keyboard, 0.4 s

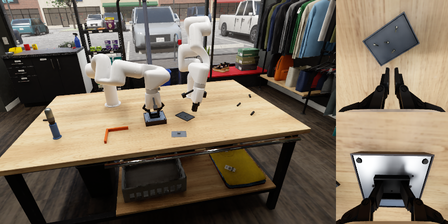R -112 578 1124, 2 100 -1, -97 2 -22, 44. L 160 570 1176, -17 98 -3, -17 0 99, 10. Camera 629, -2 45 89, 100 4 0

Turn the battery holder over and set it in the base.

R> d1 f8 s2 i1 j1
